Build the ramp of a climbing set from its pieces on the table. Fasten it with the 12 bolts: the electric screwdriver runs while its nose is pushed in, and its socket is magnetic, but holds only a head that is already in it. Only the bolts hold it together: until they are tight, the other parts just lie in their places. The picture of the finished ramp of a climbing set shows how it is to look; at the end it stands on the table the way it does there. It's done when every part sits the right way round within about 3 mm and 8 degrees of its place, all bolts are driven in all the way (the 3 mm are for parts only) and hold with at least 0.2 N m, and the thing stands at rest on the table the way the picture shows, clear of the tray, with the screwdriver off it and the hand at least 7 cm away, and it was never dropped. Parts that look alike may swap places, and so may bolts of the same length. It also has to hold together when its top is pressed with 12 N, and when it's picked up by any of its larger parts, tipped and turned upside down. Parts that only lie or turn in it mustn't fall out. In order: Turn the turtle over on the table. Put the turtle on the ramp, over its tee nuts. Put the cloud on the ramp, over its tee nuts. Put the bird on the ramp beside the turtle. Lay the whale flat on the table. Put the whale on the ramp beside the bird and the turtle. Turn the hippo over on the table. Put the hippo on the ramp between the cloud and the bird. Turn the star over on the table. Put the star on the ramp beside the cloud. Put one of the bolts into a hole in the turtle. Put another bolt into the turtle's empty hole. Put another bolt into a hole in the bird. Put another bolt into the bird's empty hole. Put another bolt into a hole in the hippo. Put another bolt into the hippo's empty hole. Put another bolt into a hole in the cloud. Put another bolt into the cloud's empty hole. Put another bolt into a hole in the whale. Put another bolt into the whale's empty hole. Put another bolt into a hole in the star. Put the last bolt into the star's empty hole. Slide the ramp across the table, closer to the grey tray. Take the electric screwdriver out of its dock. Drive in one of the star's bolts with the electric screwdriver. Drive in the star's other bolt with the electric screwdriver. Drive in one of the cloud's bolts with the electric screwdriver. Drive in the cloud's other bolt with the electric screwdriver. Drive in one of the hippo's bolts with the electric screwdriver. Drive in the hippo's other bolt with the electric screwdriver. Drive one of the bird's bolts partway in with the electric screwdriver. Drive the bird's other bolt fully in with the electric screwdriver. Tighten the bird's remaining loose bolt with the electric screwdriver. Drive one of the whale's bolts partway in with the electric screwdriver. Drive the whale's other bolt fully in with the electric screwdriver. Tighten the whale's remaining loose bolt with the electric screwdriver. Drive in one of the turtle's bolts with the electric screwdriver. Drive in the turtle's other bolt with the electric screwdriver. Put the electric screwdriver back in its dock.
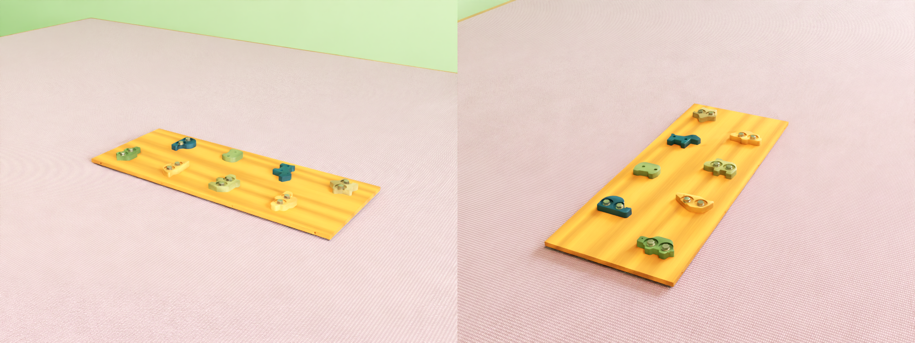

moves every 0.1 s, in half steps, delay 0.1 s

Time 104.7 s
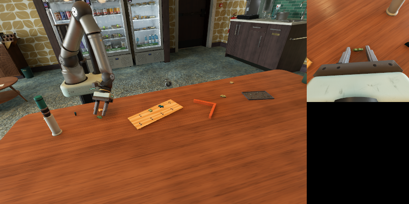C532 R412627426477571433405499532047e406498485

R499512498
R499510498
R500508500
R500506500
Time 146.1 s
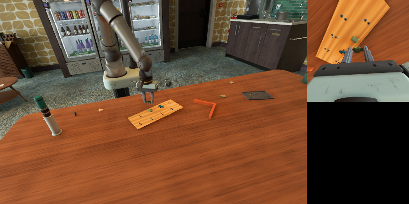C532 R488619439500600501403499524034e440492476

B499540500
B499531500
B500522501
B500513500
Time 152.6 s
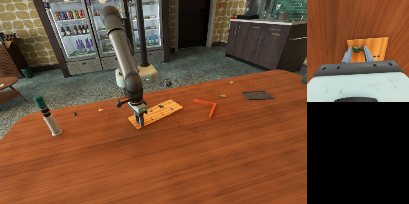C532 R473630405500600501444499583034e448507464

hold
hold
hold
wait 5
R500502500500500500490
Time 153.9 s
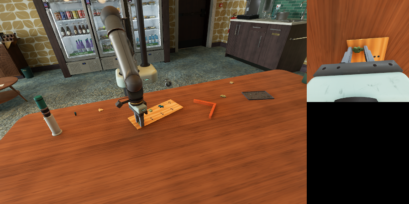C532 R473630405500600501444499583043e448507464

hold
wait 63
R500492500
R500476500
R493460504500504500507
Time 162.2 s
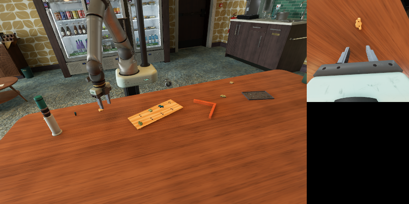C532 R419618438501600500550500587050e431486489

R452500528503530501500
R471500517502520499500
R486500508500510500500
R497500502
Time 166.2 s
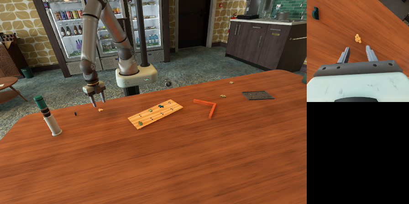C532 R410618443501600500567499574050e428485491

R498510504500546500500
R497514506500564500500
R495516507500576500500
R493518508500582500500e523510480
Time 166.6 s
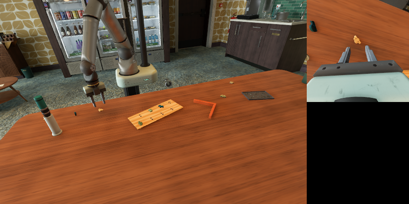C532 R410620444501600500583499556046e429486489

R494520510500584500500
R496518509500582500500
R493518508500580500500
R497528506500560500500
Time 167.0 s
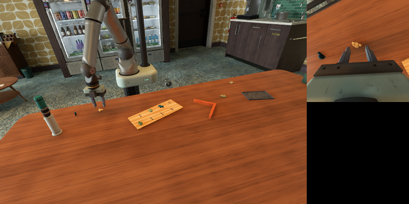C532 R408624446501600500599499489046e434488485

R498536504500536500500
R498530501500518500500
R499518498
R500510500
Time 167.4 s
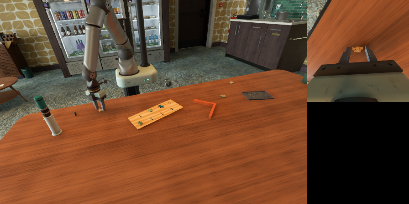C532 R407630447500600500591499458046e434492480

R500506500
R501504502
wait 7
R500502500
R500500500
R500498500500500500497
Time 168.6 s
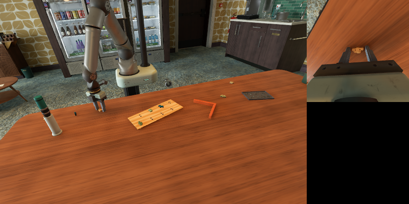C532 R407632447500600499591500458046e433493479

hold
R500498500500500500497
hold
R500500500500500500497
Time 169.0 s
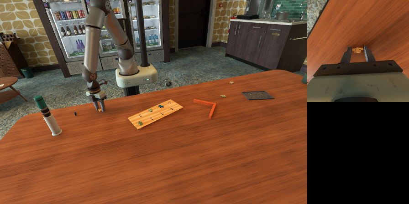C532 R407632447500600499590500457040e434493479

hold
R500500500500500500497
hold
R500500500500500500497
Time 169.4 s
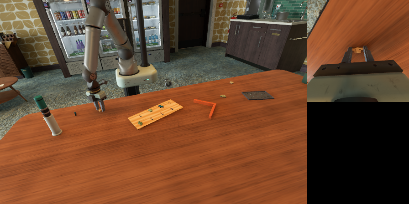C532 R407632447500600499590500457035e434493479

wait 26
R500486500
R501466502
R518448499500486500500
R543438494500470500500
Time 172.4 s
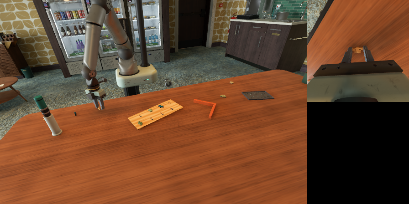C532 R408627447500600499591499459035e435491482

R569454492500452500500
R591480493500438500500
R599496491500432500500
R603498491500428500500
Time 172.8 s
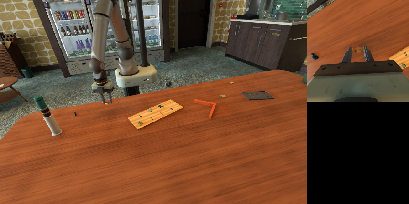C532 R424619445500600499600500497035e442484490

R603498491500428500500
R602500492500428500500
R602500492502430499500
R602498489502430499500
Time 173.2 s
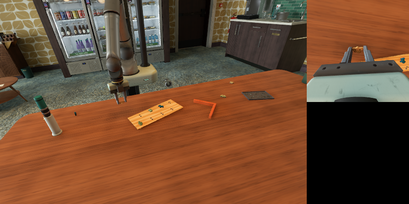C532 R447618443500600500586500550035e449483492

R601498487500430500500
R600498488500432500500
R601498487499434498500
R601498490499434498500
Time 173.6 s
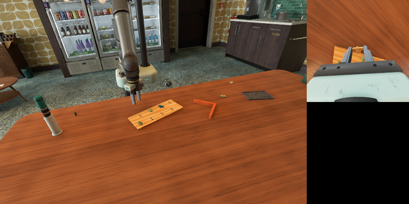C532 R469618441500600500549500587035e455485491

R601498490500434500500
R603498491500436500500
R601498490500438500500e537518483
R598498489499438498500
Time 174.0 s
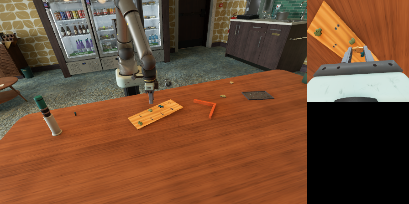C532 R489618439500600500507500600035e462488488

R599498491499438498500
R599498491500442500500
R584510493500452500500
R561528494500464500500
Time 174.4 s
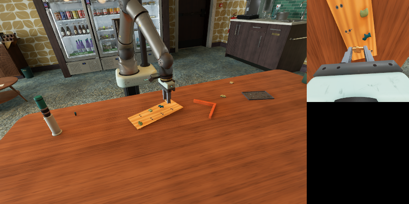C532 R511617437500600500461500592035e470493483

R535536496499480498500
R516538500499492498500
R503526501
R500510500500500500500
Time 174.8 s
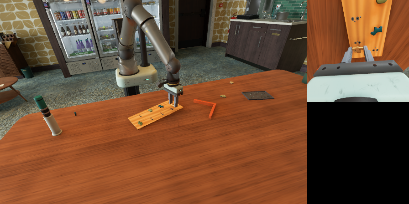C532 R520625436500600500444500583035e475499478

hold
hold
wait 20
R497502499
R490508494
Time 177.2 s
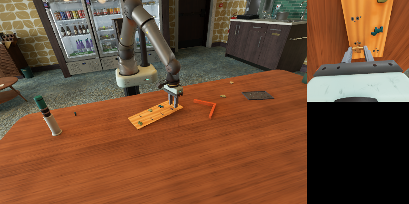C532 R520625436500600500444500583035e475500478

R485514490
R488514491
R493512495
R496510498
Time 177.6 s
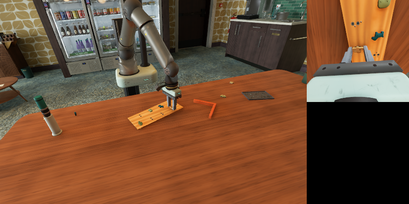C532 R518628434500600500444500583035e475501476

R499510498
R500508500
hold
R500504500
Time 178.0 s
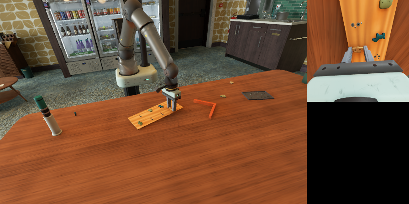C532 R518630434500600500444500583035e475502475

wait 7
R500500500
R500496500
R498494501
hold
hold
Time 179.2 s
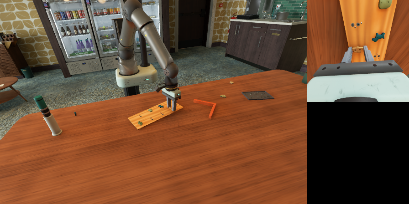C532 R518629434500600500444500583035e475502475

R502500499
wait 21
R500502500
R500504500
R500506500
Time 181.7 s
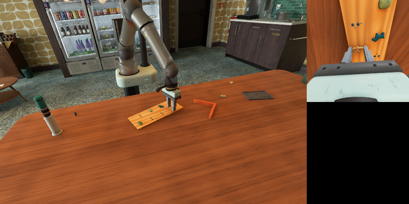C532 R518629434500600500444500583035e475502475

R500506500
hold
hold
hold
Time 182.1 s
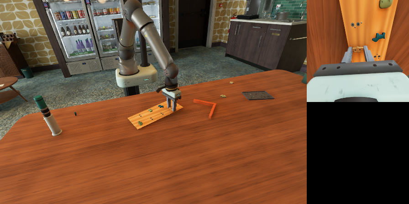C532 R518630434500600500444500583035e475502475

hold
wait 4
R498500501500498500490
R498500501500498500490
R499498498500500500509
